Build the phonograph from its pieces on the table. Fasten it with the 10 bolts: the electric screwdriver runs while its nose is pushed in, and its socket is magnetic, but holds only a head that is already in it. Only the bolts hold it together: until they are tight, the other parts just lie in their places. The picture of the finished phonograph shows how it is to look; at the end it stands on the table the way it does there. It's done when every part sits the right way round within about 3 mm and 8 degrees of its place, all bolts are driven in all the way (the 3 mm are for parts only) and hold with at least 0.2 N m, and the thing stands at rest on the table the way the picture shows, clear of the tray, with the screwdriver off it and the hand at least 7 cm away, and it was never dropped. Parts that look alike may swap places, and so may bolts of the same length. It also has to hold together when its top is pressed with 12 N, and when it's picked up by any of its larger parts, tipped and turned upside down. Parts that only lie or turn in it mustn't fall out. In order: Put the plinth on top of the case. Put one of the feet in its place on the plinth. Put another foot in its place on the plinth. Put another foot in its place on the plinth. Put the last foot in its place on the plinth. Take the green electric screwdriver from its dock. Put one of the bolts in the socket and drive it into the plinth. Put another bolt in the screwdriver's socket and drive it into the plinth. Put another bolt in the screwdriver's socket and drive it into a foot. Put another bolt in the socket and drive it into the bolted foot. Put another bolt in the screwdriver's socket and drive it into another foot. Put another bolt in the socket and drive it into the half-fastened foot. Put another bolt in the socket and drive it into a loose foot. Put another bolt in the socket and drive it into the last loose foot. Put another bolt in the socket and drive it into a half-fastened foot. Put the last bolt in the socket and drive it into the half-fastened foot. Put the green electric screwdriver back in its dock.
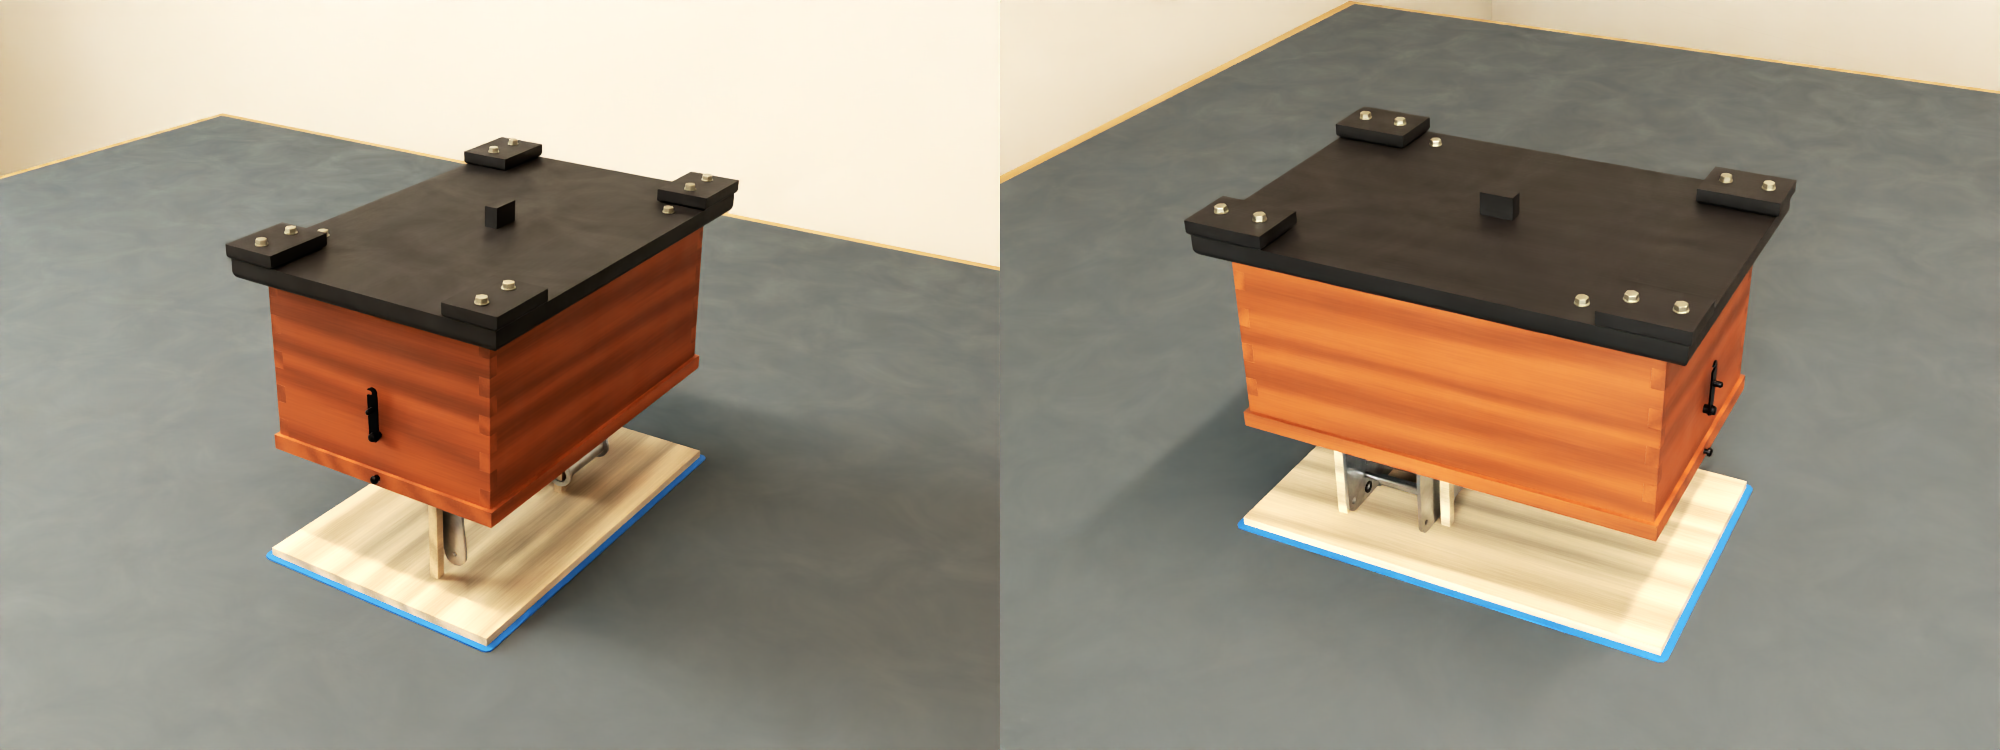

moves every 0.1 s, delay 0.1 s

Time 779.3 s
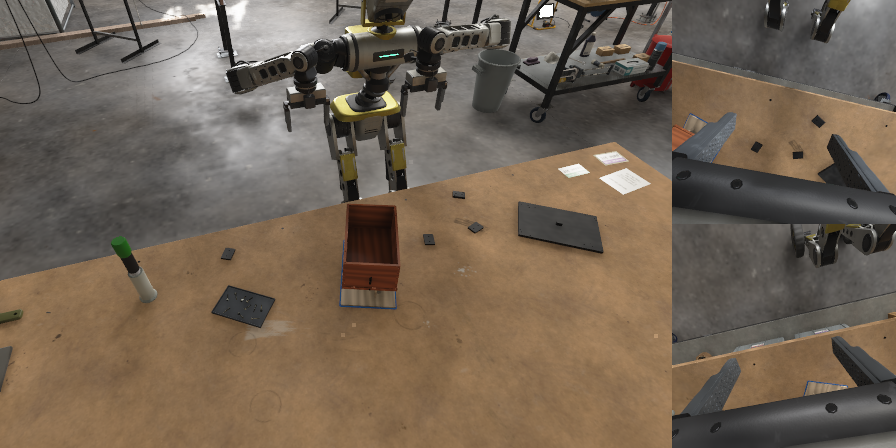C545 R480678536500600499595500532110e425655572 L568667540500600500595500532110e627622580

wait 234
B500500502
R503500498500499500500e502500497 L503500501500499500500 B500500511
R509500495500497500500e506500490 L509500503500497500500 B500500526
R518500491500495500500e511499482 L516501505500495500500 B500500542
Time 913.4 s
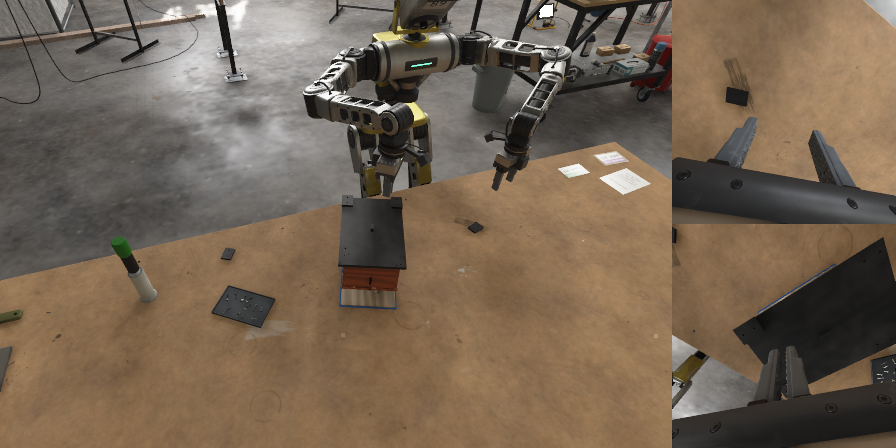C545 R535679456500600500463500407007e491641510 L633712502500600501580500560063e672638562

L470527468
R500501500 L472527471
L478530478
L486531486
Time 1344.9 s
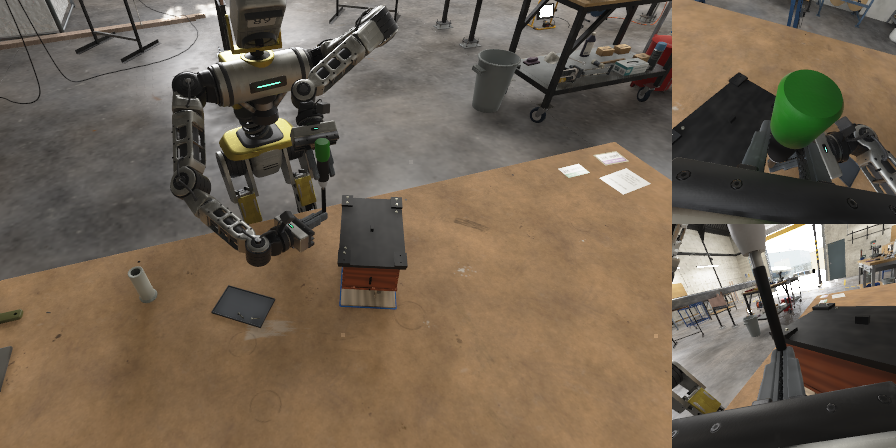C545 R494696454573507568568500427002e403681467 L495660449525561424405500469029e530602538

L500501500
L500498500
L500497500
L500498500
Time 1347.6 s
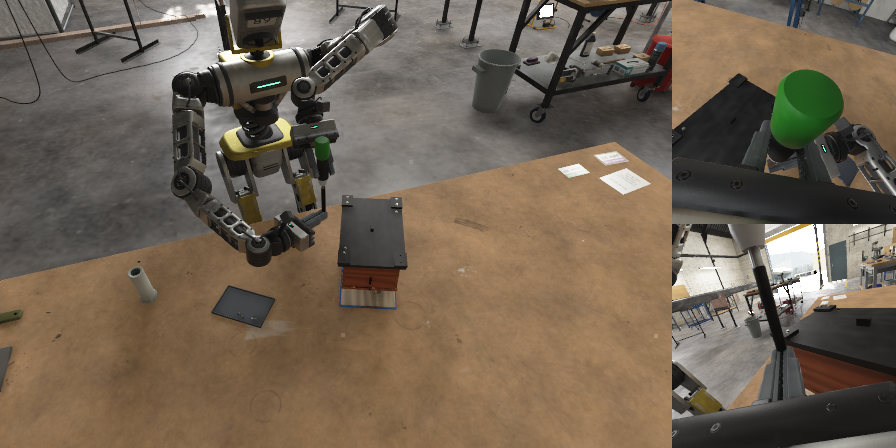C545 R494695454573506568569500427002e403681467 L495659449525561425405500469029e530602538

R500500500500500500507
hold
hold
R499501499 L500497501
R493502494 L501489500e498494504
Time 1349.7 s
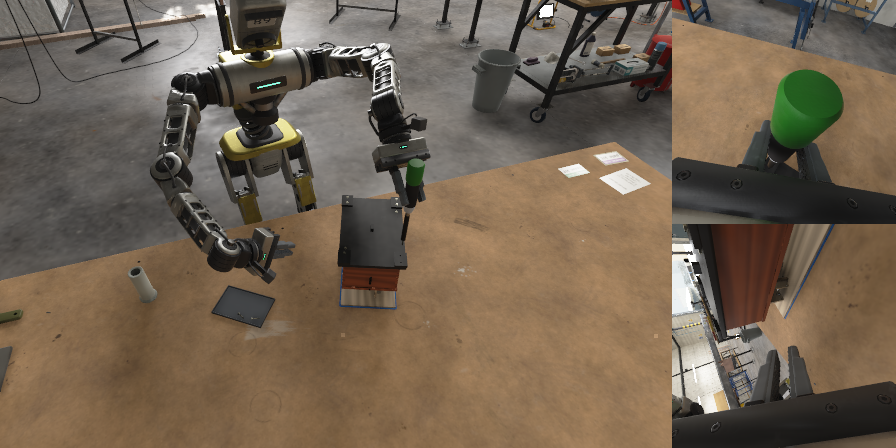C545 R471709434561556556461583460012e396666460 L543649413525561425405500469029e531622526

R489507491510521525500e495487497
R489507491510522524500
R489507490509522524500
R489508490509523524500
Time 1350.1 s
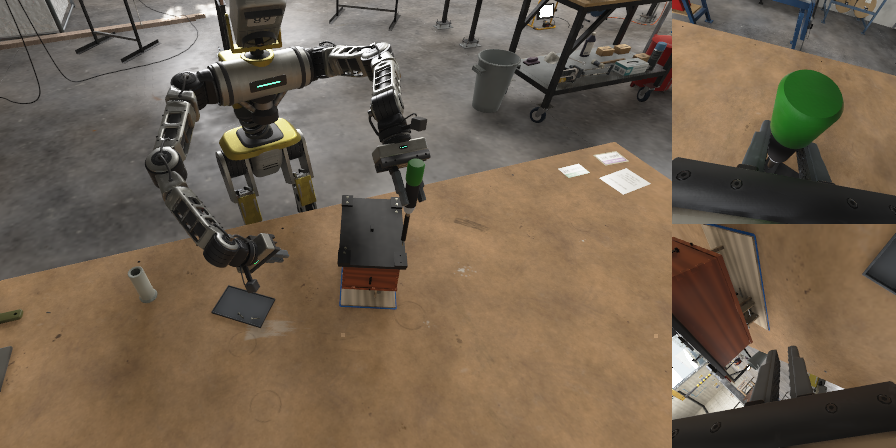C545 R466712430554569549424565491012e394661459 L543649413525561425405500469029e531621526

R490507490508524523500
R489507490507525522500
R488507490506526521500
R488507491505527520500
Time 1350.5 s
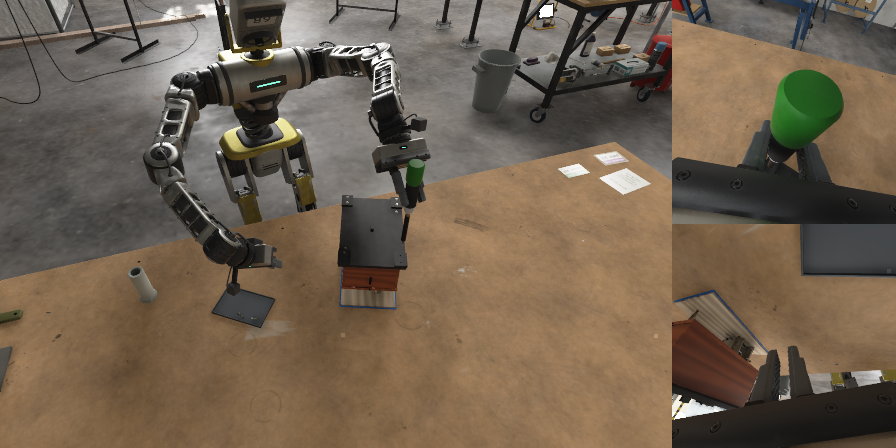C545 R461716425543581540410534528012e394657459 L543649413525561425405500469029e532621526

R488508491505528520500
R488507490504529519500
R488507489503529518500
R487507488502529517500
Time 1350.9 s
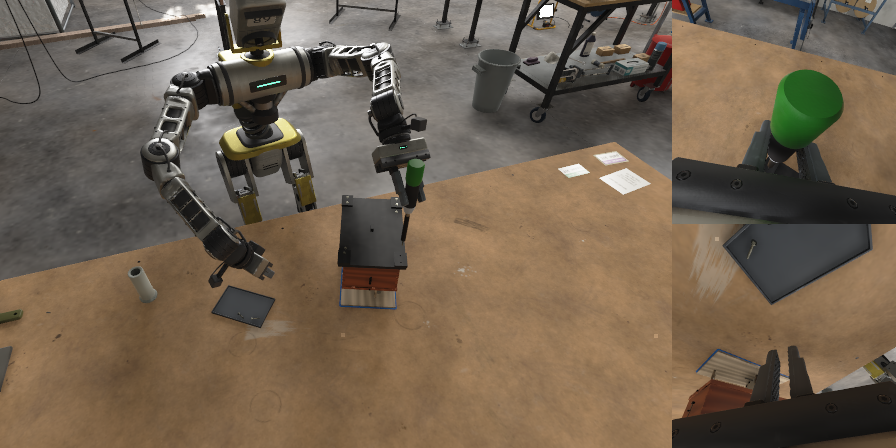C545 R456719421533589530425505566012e393654458 L543649413525561425405500469029e531621526

R486507488501530516500
R486507488500531515500
R486507488499531515500
R485508486498531514500
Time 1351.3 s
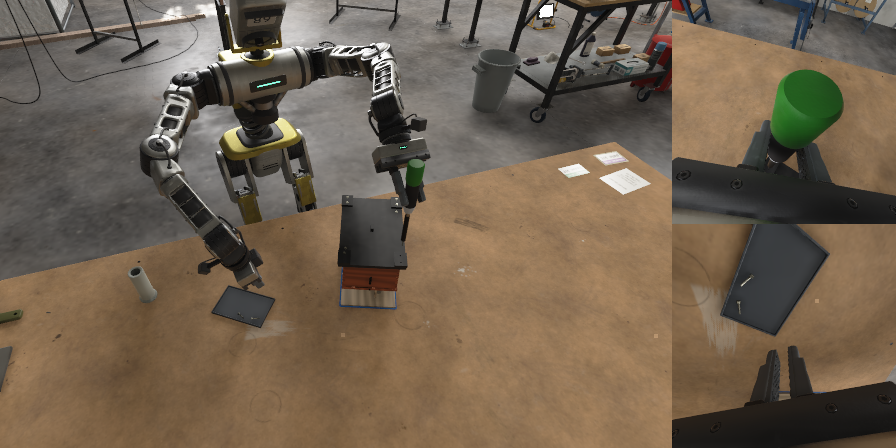C545 R450722415522596519463490592012e393651458 L543649413525561425405500469029e531621526

R484508485497532513500e505493500
R482509483496532512500
R482511483495532510500
R482516486495529509500
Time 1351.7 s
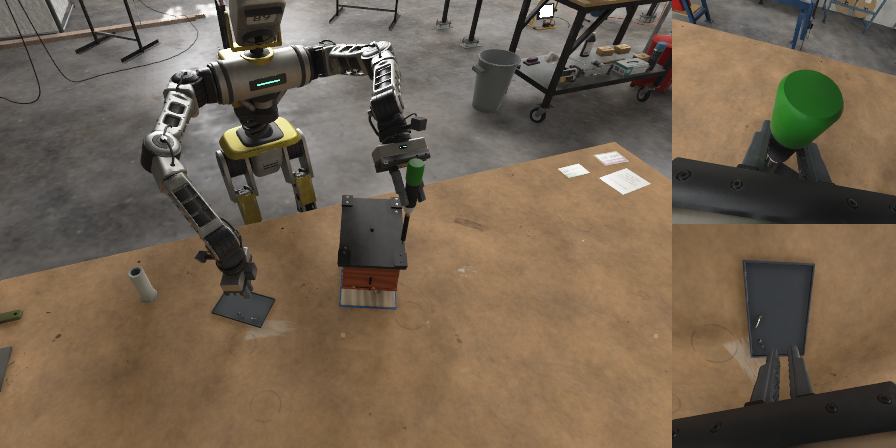C545 R443726409509599508512491599012e395649458 L543648413525561425405500469029e532620526

R485518489495524507500
R492519494497514504500 L499499500
R497518498499505501500
R499512500 L500500500
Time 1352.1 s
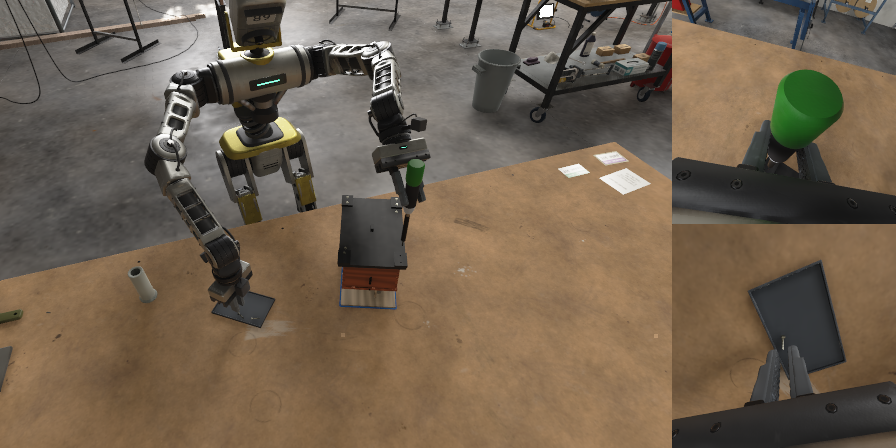C545 R437733404500600500546500589012e397652458 L543649413525561425405500469029e532621526

R500504501
hold
hold
hold
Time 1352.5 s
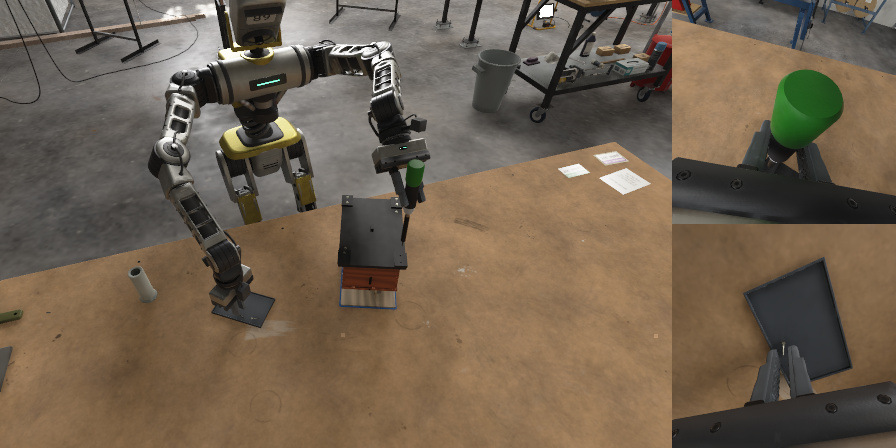C545 R437737404500600500546500589012e398654458 L543649413525561425405500469029e532621526

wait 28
R500503500 L499503500
R501510500500499500500 L499510500
R501514500500498500500 L500515500
R501512500 L500514500
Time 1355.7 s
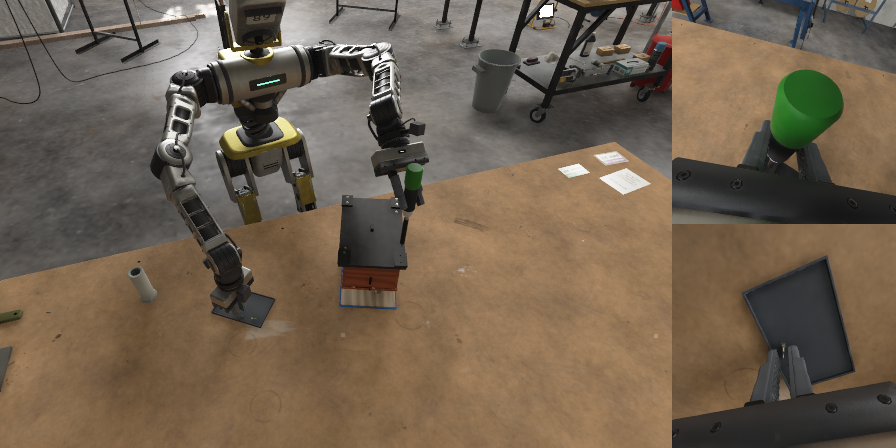C545 R437740404500600500545500589012e399655459 L543652413525561425405500469029e532622526

R500508500 L499510500
L499507500
R500501501500500500497 L500505501
L501503501
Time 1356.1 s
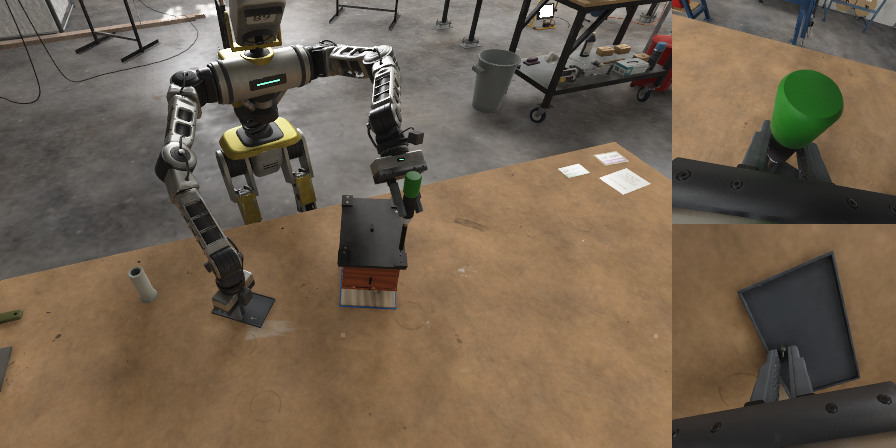C545 R437742404500600500544500590012e401658459 L543657412525561425405500469029e533623526

L501502501
hold
R500501502500500500497 L500502500
R501500504 L500502500
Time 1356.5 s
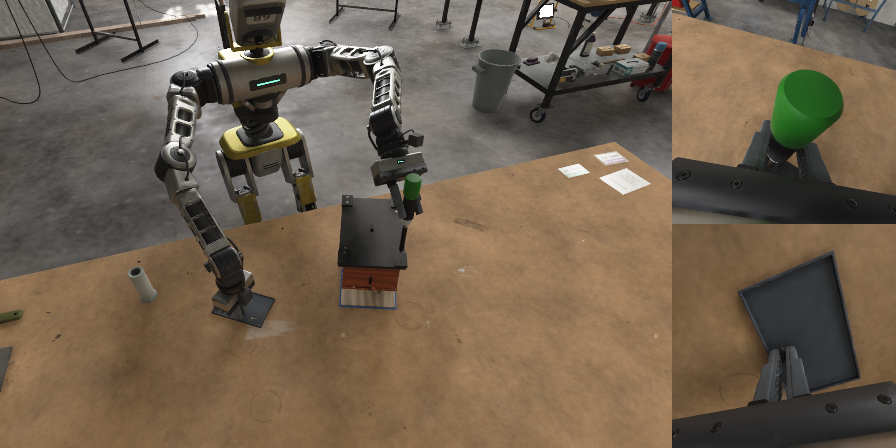C545 R437742404500600499545501590006e401658459 L543658413525561425405500469029e534624526

R503500507
R503500506
R501500504 L500499501
R500500502500500500509
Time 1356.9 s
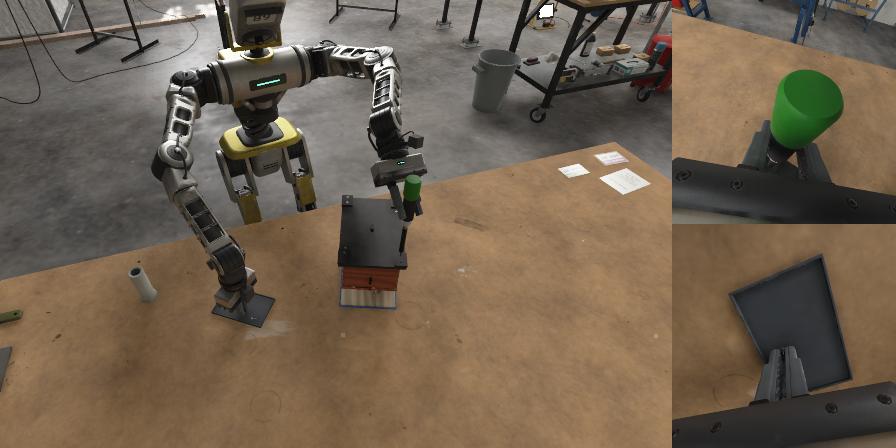C545 R438742406500600499544501590006e399656459 L543659413525561425405500469029e534624526

R500500500500500500515
R500500500500500500506
R501500499500500500495
R502500497
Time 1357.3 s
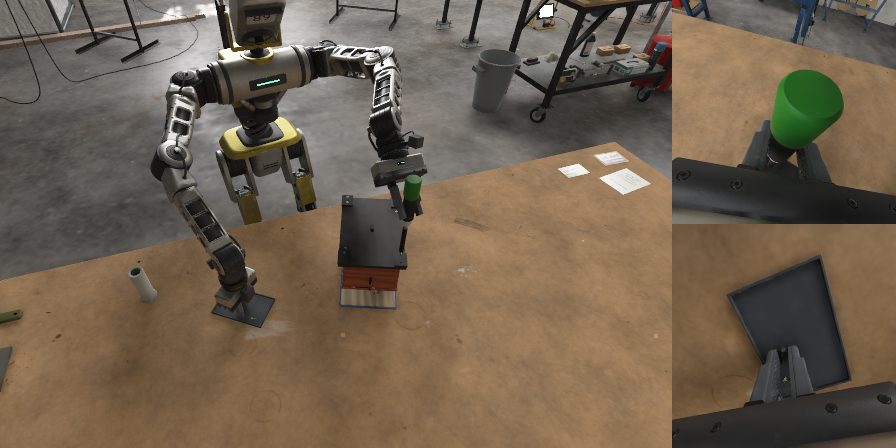C545 R438742406500600499544501590012e399656459 L543659413525561425405500469029e534624526

R503501496 L500499500
R503502497500500500496
R502503498
hold
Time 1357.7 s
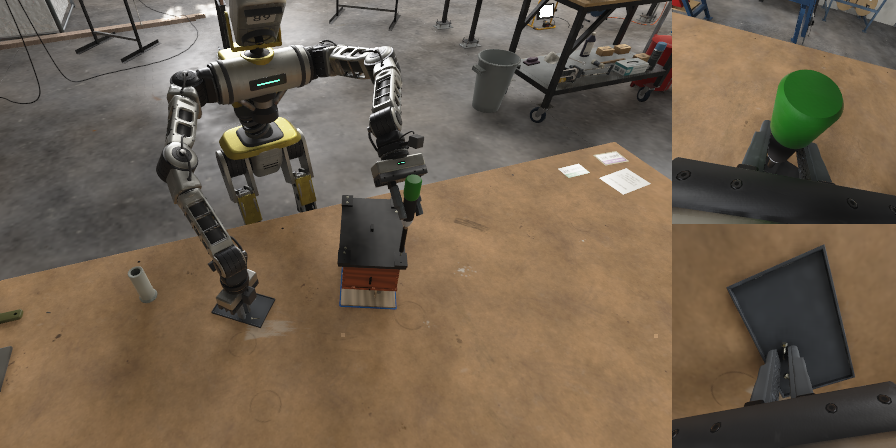C545 R439743405500600499545501590012e402658459 L543659413525561425405500469029e534624526

R500500500
hold
hold
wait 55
R500500500500500500497
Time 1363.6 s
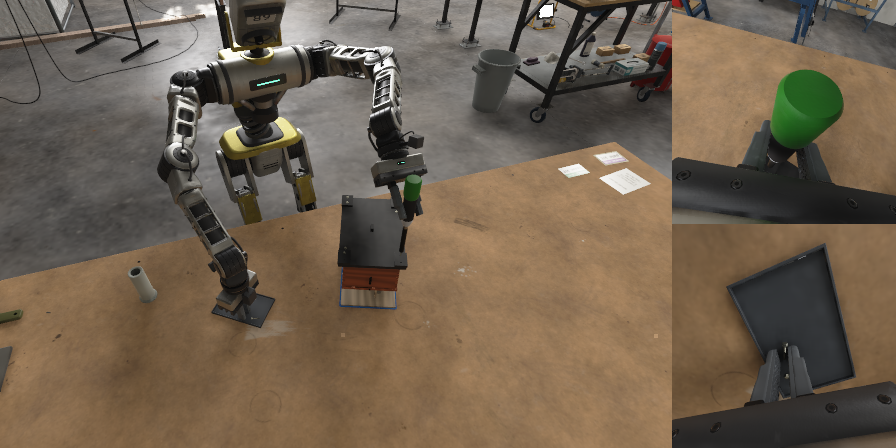C545 R439743405500600499545501590012e402658459 L543659413525561425405500469029e534624526

R500500500500500500497 L499501500
R500500500500500500497 L499502500
L499504500
R500500500500500500497 L500503500
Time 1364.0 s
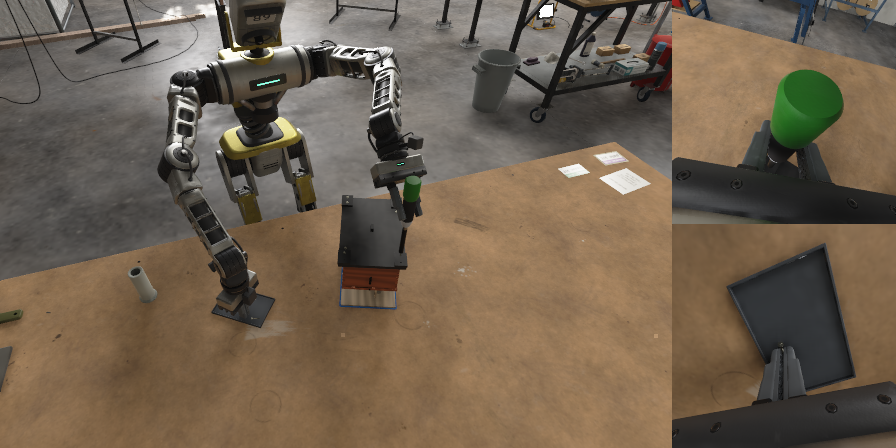C545 R439743405500600499545501590002e402658459 L543660413525561425405500469029e534624526

L500503500
L500502500
R500500500500500500505 L500501500
L500501500
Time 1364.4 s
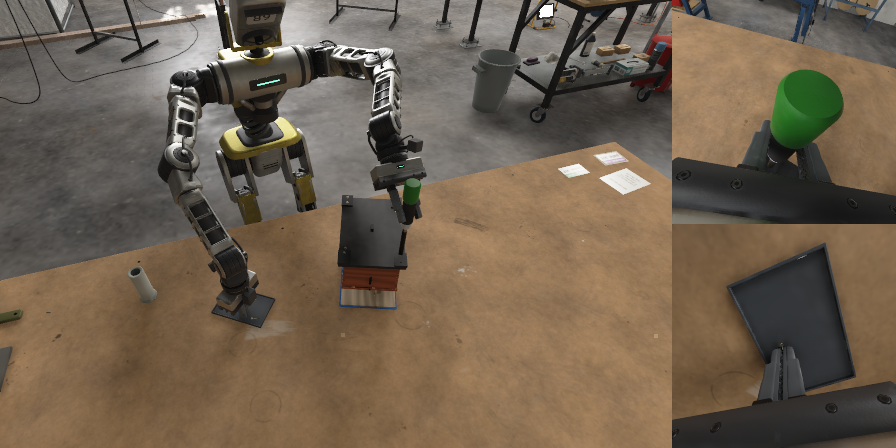C545 R439743405500600499545501590001e402658459 L543661413525561425405500469029e534625526

hold
hold
hold
hold
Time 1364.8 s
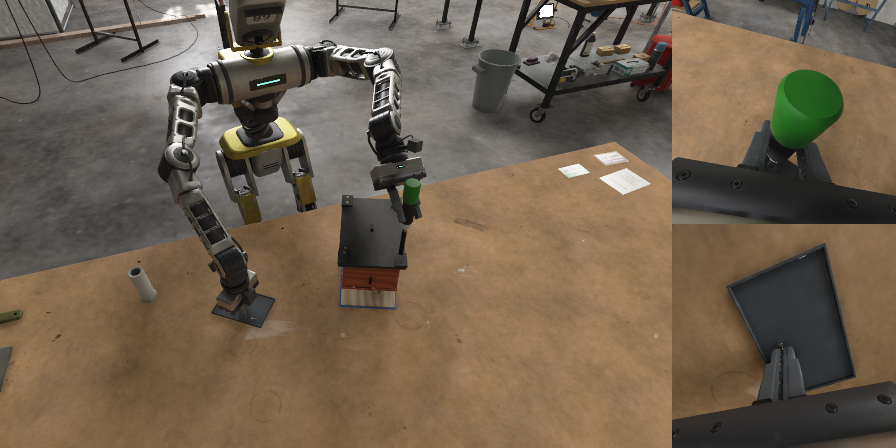C545 R439743405500600499545501590002e403658459 L543661413525561425405500469029e534625526

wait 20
R500494500 L500502500
R501484501 L500503500
R503480502501497499500 L500504500
R505483505502492498500 L500506500
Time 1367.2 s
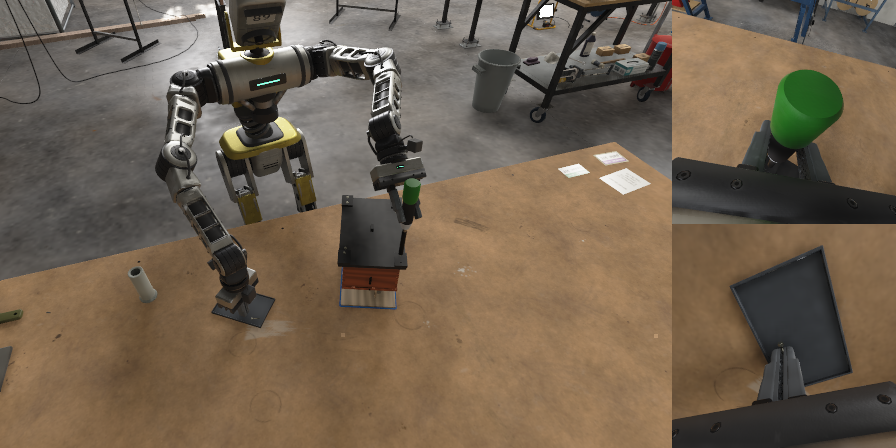C545 R440740405500600499544501590002e401656459 L543661413525561425405500469029e534625526

R508488507503487497500 L500506499
R510491508504484496500
R510493509504483495500
R510494510503482494500
